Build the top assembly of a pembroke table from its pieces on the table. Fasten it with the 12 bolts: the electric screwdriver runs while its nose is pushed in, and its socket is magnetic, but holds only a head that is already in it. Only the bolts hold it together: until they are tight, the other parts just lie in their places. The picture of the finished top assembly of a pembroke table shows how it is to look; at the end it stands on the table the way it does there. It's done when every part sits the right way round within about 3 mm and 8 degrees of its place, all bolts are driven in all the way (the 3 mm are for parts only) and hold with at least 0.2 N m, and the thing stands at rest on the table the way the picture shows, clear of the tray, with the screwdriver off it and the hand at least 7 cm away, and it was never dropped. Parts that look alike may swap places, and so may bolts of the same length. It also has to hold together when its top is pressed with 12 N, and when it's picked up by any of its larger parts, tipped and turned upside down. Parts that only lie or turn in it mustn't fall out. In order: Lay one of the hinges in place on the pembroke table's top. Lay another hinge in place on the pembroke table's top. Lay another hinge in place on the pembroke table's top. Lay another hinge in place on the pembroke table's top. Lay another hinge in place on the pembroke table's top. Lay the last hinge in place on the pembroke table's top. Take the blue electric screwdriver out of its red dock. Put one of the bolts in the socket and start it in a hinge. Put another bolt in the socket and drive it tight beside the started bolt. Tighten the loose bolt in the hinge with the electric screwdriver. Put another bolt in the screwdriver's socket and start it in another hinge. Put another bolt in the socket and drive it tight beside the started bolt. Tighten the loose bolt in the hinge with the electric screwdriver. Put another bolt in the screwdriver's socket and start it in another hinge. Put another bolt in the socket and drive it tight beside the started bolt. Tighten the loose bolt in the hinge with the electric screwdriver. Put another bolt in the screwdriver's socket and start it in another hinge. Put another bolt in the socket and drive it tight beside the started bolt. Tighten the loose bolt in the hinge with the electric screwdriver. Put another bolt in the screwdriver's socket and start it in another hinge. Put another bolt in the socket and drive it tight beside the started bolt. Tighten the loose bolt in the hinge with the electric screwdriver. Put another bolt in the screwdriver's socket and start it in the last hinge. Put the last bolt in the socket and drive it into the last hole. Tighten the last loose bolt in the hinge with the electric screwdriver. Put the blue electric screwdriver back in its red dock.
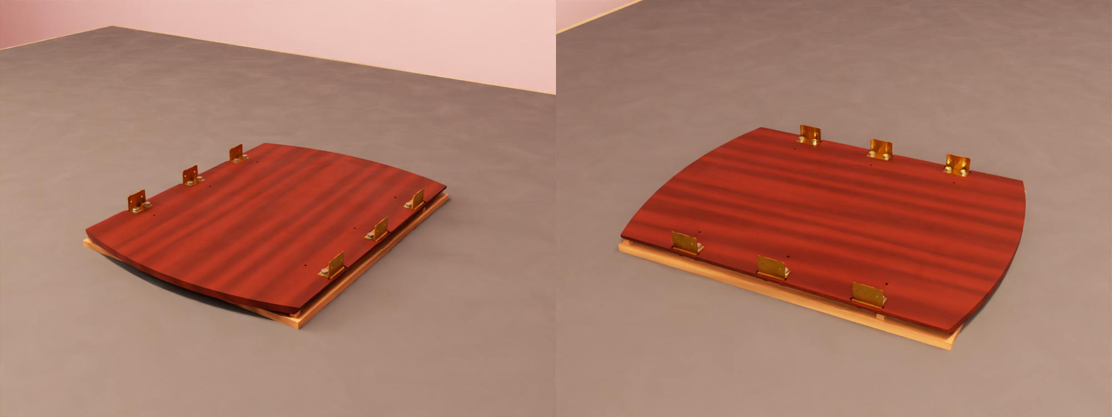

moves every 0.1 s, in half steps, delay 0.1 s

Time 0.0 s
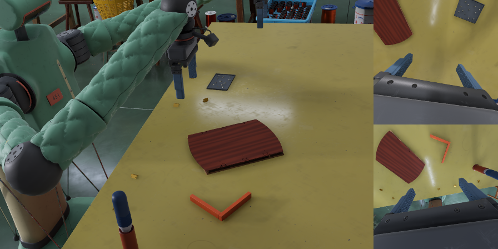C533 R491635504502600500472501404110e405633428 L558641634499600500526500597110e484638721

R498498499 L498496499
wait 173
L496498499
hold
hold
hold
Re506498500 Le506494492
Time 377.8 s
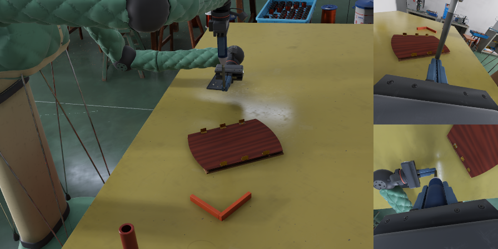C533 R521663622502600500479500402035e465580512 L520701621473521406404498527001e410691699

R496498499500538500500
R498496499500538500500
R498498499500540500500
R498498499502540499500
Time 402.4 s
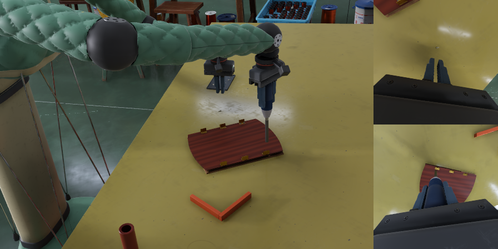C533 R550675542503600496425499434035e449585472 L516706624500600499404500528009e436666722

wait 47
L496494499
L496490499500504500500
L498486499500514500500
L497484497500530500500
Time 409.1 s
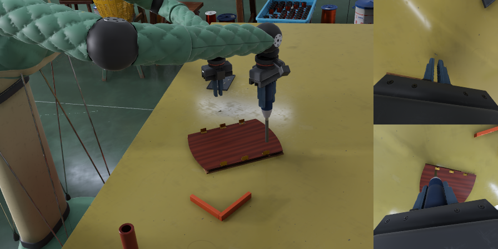C533 R550675542503600496425499434035e449585472 L513709623499600501597500524009e453640733

L495504497500598500500
L495506495500598500500
L495506495500598500500
L493506498500598500500
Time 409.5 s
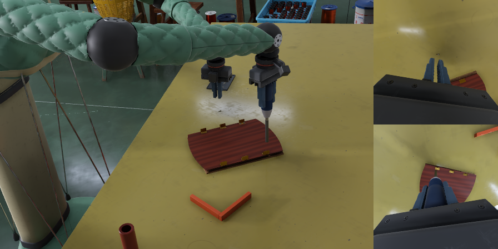C533 R550675542503600496425499434035e449585472 L513711623500600501589500454009e457634734

L493506498500600500500
L495508495500600500500
L496506495500594500500
L495506497500582500500
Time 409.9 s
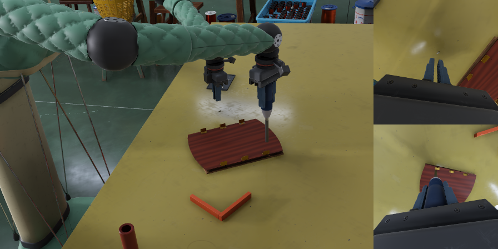C533 R550675542503600496425499434035e449585472 L513713622501600501535501406009e460630733

L496502499500564500500
L496502499500546500500
L498498499500528500500
L498498499
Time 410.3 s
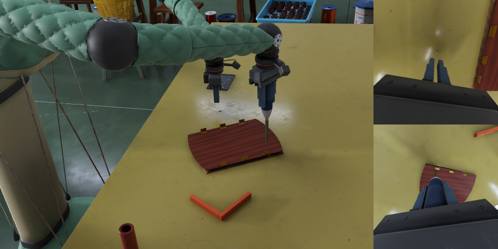C533 R550675542503600496425499434035e449585472 L513714621501600500492501400009e462627733

hold
hold
L498496499
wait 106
L498498499
L498504499
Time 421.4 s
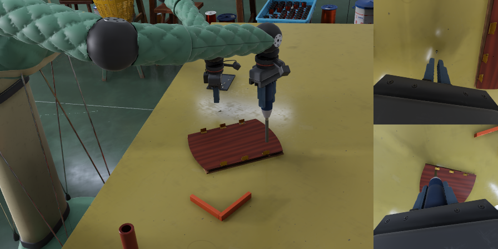C533 R550675542503600496425499434035e449585472 L513714621501600500490501400009e462627733

L496514501e507506488
L496526501
L498534501
L498536499498498501500
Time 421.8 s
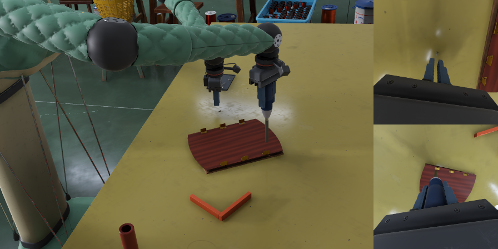C533 R550675542503600496425499434035e449585472 L513719621501600501490501400009e462627733

L497530497
L498520499
L498512499
L498506499
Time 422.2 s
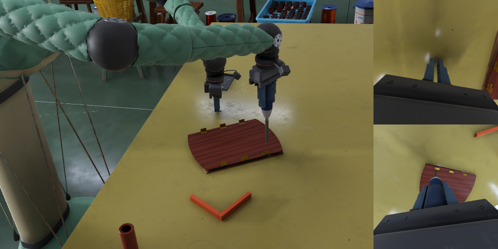C533 R550675542503600496425499434035e449585472 L513725621500600500491500400009e462630731

hold
L498498499
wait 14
L498498499499500498491
hold
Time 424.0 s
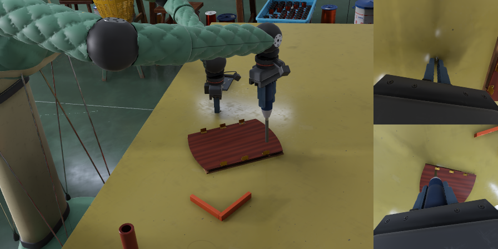C533 R550675542503600496425499434035e449585472 L513726621500600500491500400009e461631731

L498496501502500499500
hold
L498496499500500500500
L498498499
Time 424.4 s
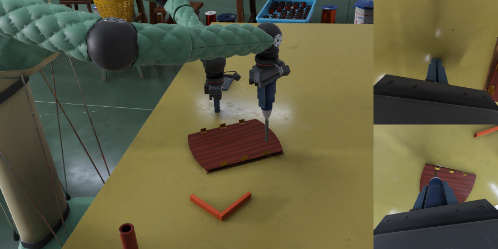C533 R550675542503600496425499434035e449585472 L513726621501600500491500400002e462631731

hold
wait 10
R495490504 L498492499
R492484510 L498484499500498500500
R488476524500496500500 L498478501499490502500
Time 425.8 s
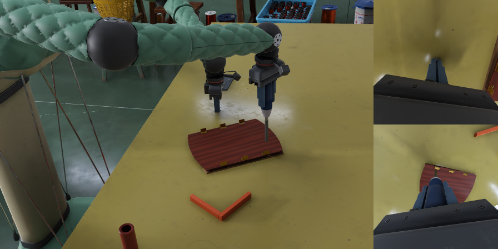C533 R550675543503600496425499434035e449585472 L513726621501600500491500400002e461631731

R483470542500490500500 L498474501495478504500
R474466563500486500500 L500474500491460507500
R465466582502482499500 L500474500486442510500
R462466594502480501500 L501478502483426515500
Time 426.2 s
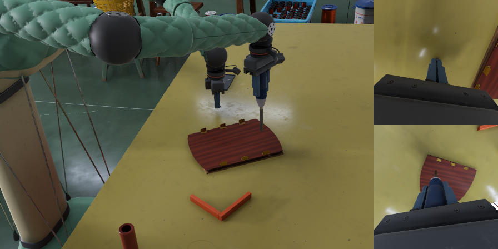C533 R546669554503600496430499428035e451583474 L513721621498600495514495401002e460630733

R461468598501480502500 L501484502484418519500
R460470602501478502500 L504486499484412523500
R461474600502478501500 L504488499485414527500e483514507
R460476602502478501500 L502488501488412530500
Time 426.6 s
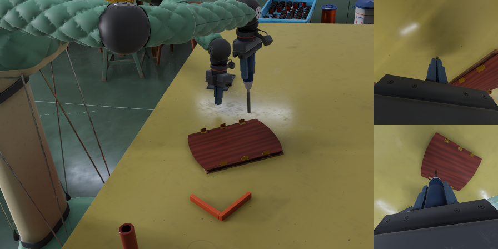C533 R538664575503600497443499418035e455580482 L514718622491597479569491428002e455633738

R458478603502478499500 L502486501489414534500
R458482603502478499500 L501488502490414538500
R459482605502478499500 L502486501491416542500
R460486602502480501500 L502486499492420546500
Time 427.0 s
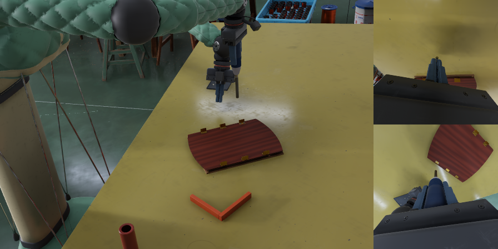C533 R530661598503600499457500410035e460579493 L514716623484592463598511484002e450634741

R463492598502480501500 L502488499493422550500
R468500579500482500500 L502488501495424551500e493512498
R472504564500486500500 L504488501497426555500
R482506540502492499500 L504486501498428559500
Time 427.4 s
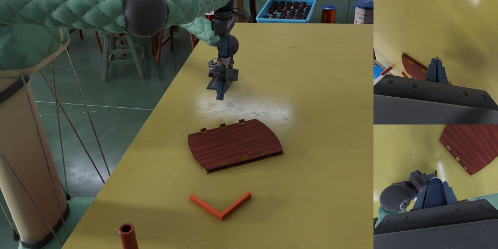C533 R523661618502600499470500405035e464580507 L514714623477582448581546537002e446636744

R487506522502496499500 L502488501499430563500
R493502506 L503488503499432565500
L502488501500436566500
L503488503501440570500e501510489
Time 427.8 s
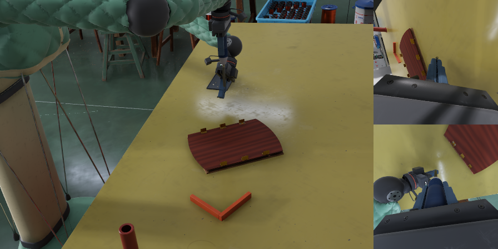C533 R522663622502600500472501404035e465582511 L515711623472569434525572565002e443638745

L503488503503444572500
L505488503504448574500
L503488503505450578500
L503488503506452581500
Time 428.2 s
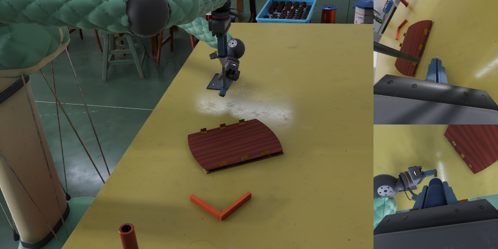C533 R522663622502600500472501404035e465582511 L517709623467554422458565563002e442639745

L503488503506456581500e510512483
L503490503507460585500
L504490505506464583500
L502488501508468583500
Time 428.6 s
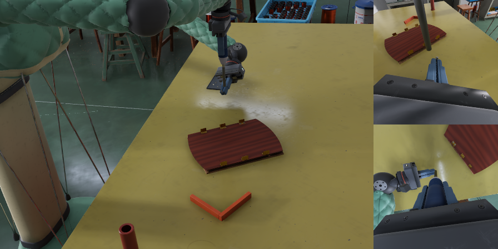C533 R522663622502600500472501404035e465582511 L518707624465537414413521545002e442640744

L502488499507474579500e515510479
Re502502516 L500486494506480565500
L499488490505486546500
L496488487504492528500
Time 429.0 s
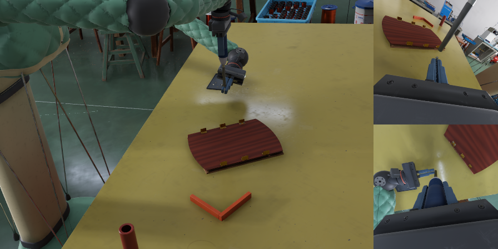C533 R522662622502600500472501404035e465581511 L520704624465522409409470528002e443640742

L494492485502496514500
L495492491
hold
L498496499
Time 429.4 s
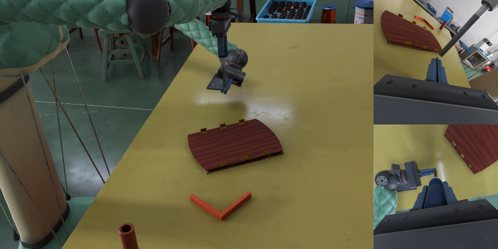C533 R522663622502600500472501404035e465581511 L519704622465520408412461525002e444640741

L498496499500500500500
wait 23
L498490499
L498486501
L498484501
L496486501
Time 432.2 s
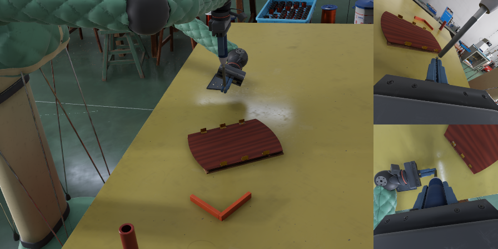C533 R522663622502600500472501404035e465581511 L519702622465520408412460525002e444640742

L496488501
L494490502
L494492500
L494494500497500497500
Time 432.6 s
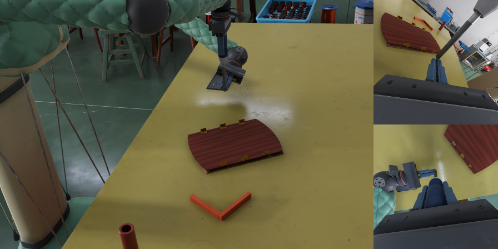C533 R521662622502600500472501404035e465581511 L519701622465520408412460525002e443639743

L496496499493500483500
L499496498491500469500
L501496498490500463500
R498496499499506496500 L503496497491502467500
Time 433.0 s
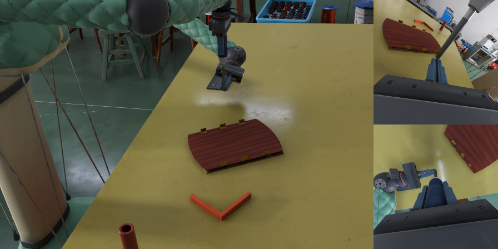C533 R521662622501600501472501404035e465581511 L519701622468521407408472526002e442640744

R498498499499538498500 L503496497490502470500
R500496500499574498500 L503494497491500474500
R498498501499594498500 L501496498495498483500
R498496499499588498500
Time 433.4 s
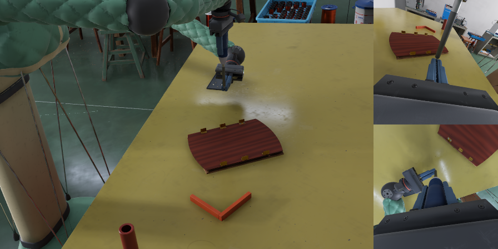C533 R521662622501600500447500415035e465581511 L520701622472521406404495527002e439642744

R498494499502518499500
R498494499502442499500
R496494499502404499500
R496494499502396499500
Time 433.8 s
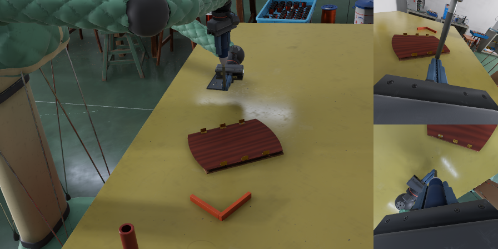C533 R521663622502600499435501424035e464582511 L520701622473521406404498527001e439642744

R496494501502398499500
R496494501500402500500
R498494499500402500500
R498494499502412499500
